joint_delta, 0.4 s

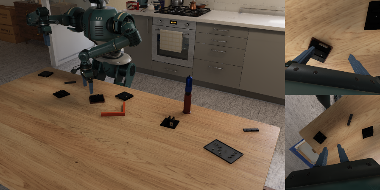R joints 87 61 -65 130 -76 108 -90, 330 -229 1022, 0 1 -100, 34 94 1, 32. L joints 94 45 -114 109 -94 69 35, 420 190 827, 0 0 -100, -50 -87 0, 110. Torso joints 358. Base. Camera 1560 1286 1551, -76 -47 -45, -52 85 0

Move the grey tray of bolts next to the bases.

R497501498501496498499500 L496594508413523507686500 T503 B500500500
